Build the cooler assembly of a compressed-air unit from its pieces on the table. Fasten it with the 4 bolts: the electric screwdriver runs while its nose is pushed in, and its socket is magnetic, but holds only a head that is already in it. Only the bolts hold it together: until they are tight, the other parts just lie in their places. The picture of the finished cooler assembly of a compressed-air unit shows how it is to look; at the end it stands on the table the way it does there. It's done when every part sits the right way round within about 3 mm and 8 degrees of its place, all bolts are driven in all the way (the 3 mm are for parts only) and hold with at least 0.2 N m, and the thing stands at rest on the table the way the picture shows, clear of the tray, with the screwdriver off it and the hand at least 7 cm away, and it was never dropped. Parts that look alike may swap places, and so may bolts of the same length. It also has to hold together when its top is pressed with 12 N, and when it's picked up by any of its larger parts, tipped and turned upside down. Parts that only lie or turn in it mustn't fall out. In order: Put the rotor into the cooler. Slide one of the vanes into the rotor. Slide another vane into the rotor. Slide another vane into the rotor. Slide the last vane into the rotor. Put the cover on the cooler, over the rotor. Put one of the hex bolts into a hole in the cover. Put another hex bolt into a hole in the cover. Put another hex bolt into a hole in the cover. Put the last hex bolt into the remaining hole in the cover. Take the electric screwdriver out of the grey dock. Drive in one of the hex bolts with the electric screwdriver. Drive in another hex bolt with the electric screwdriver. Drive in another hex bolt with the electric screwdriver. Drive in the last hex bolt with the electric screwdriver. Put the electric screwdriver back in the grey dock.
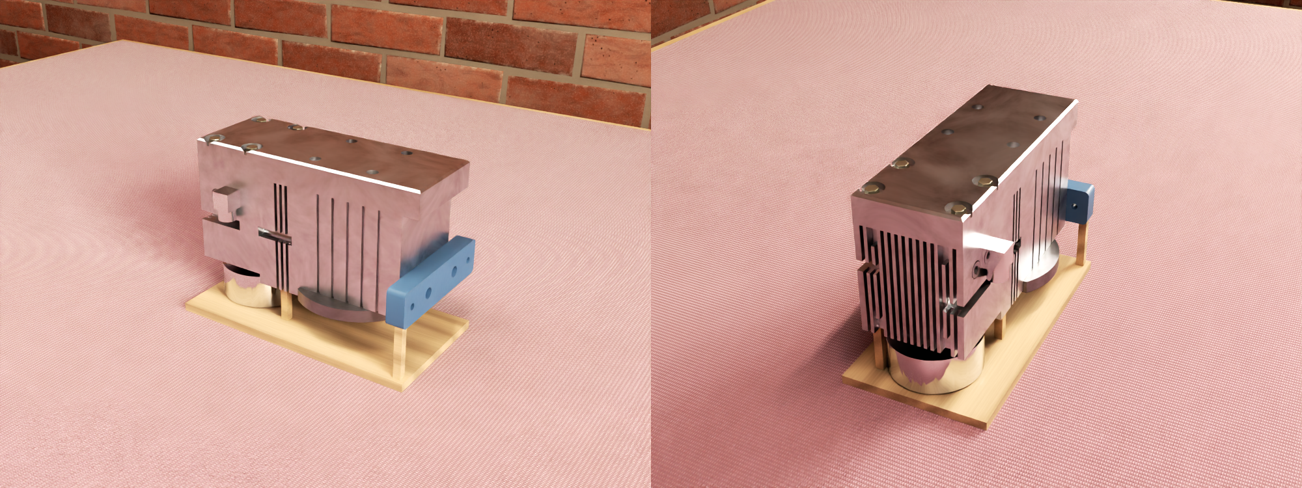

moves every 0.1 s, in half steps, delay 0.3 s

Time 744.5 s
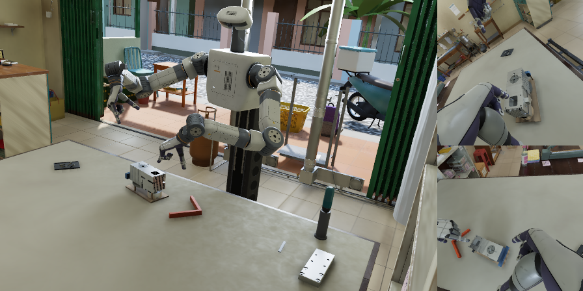C520 R409616652568573490447540425072t515488623i515605624m507544574r490540566l478539559e405605750 L463651608500600508594503465070t515512623i515398625m506457574r490460566l479461559e561621614

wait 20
Rt500509502i500486502 L503498497t500485502i499509501
Rt500512502i500483502 L512494492500498500500t500483500i499512501
Rt500514501i500486501 L526488484498494501500t500486498i500509500
Rt500510500i500490500 L546484473498490499500t500491492i500503498
Rt500509499i500490499 L562482462498488499500t501489484i500505490
Rt500510500i500490500 L578484453498486499500t501490486i501510484
Rt500511500i500488500 L587488448498484499500t501489490i501510484
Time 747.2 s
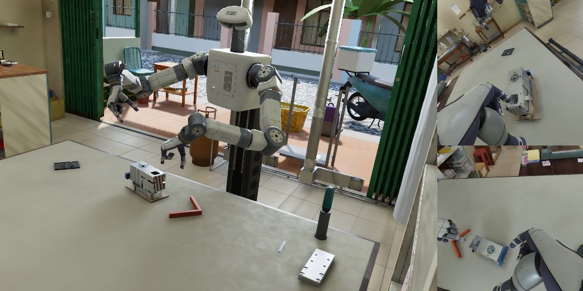C520 R409616652568573490447540425049t515502625i515588626m507544574r490540566l478539559e405605750 L467649605500600507595502468046t515495622i515410626m506457574r490460566l479461559e566620613

Rt500511500i500488500 L590494447498484499500t501489497i502510491
Rt500509500i500488500 L589498443496484499500t501488499i501510497
Rt500509500i500494500 L591500441496482499500i501510499
Rt500510500i500496500 L589502441498482499500t499501499i500503499
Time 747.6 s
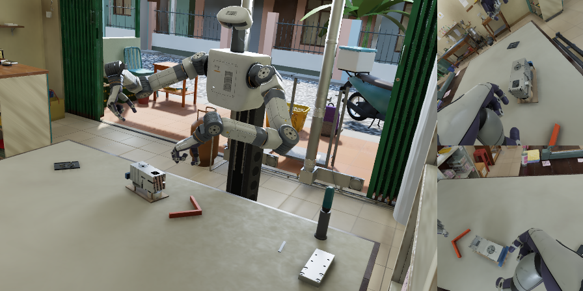C520 R409616652568573490447540425033t515512625i515576626m507544574r490540566l478539559e405605750 L481646597500600505597501477029t516483608i516421611m506457574r490460566l479461559e578617613

Rt500502499i500495499 L589502441498484499500t500496497i501508496m500500498r500499498l500500498
Rt501512497i502485496m500500498r500500498l501500499 L585500443498482499500t502486494i503515493m500500497r500500497
Rt502521493i504477491m500500497r500500497l501500497 L578500449496480499500t502481492i503518491m500500497r500500497l501500497
Rt502522493i504480492m500500497r500500497 L568500456498476499500t502485494i502513495m500500497r500500497
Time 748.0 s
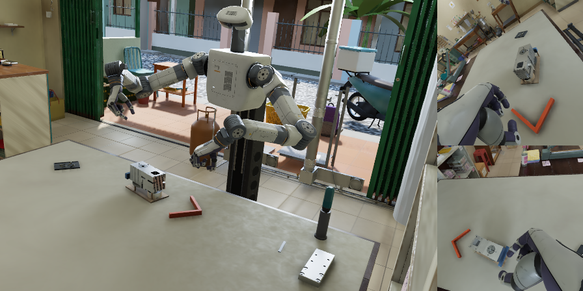C520 R409616652568573490447539425014t515525625i515565626m507544574r490540566l478539559e405605750 L501646583500600502600500490014t517473606i517432607m506457574r490460566l479461559e598608615

Rt499494503i498514504m499500502r500500502l500500502 L556500466498472499500t499510505i498491506m500500502r500500502l500500502
Ri497516505r500500502l500500502 L542500474498468499500i498490506m500500502r500499503l500500502
Rm500500503r500500502 L532502482498464501500i498490505
Rr500500501l500500501 L524500484500462500500m500500502r500500502l500500501
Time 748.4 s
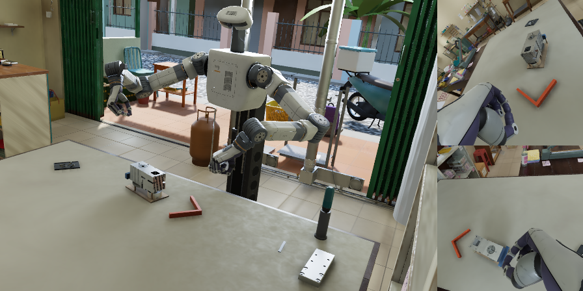C520 R409616652568573490447539425000t516538621i519548620m507544571r490540563l479539557e405605750 L516646574500600500600500503000t518459601i520446601m507457570r490460562l479461556e607603617

Ri499501500 L523500485500462500500l500500501
L523500485500462500500
L523500487500462500500
L522500489498462501500
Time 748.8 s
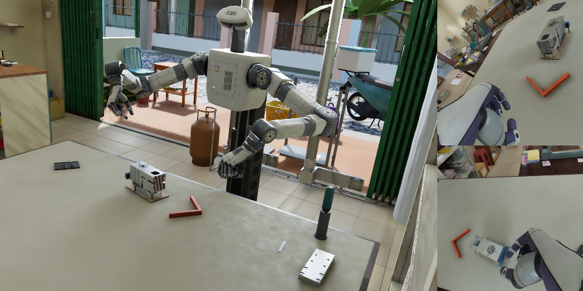C520 R409616652568573490447539425009t515529625i516564625m506544574r490540566l479539559e405605750 L524646569500600500595500531009t517470606i518436607m507457573r490460566l479461559e615595620

L522502489498462501500
L523500487500462500500
L524500484500462500500
L524500484499460498500
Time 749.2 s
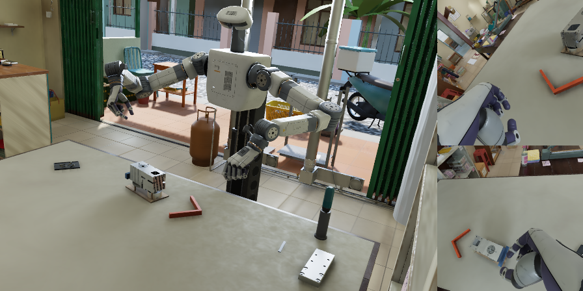C520 R409616652568573490447540425010t515529625i516564625m506544575r490540566l479539560e405605750 L528646567500600499585500553009t517470606i518436607m507457574r490460566l479461559e618591621

L523500487499460498500
L523500487500462500500
L523500487500462500500
L524502484500460500500
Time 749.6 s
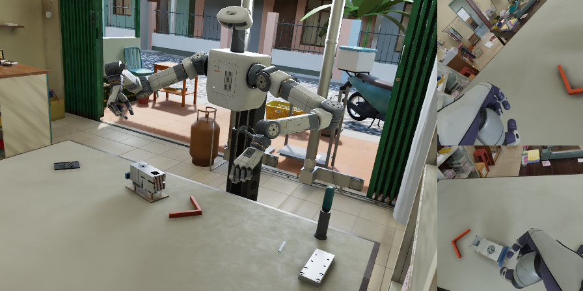C520 R409616652568573490447539425010t515529625i515564625m506544575r490540566l479539560e405605750 L533646563501600499564500577009t517470606i518436607m507457574r490460566l479461559e620591623

L522498483498462499500
L523500485498462499500
L523500485499462498500
L523500487500462500500
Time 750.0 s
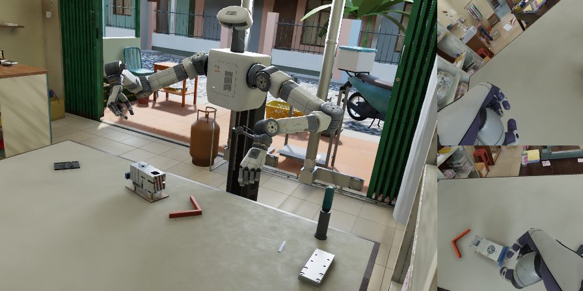C520 R409616652568573490447539425010t515529625i515564625m506544575r490540566l479539560e405605750 L537646561500600499544500590009t517470606i518436607m507457574r490460566l479461559e620594625

L523500487500462500500
L523502487500462500500
L525500486499462498500
L526500488499462498500
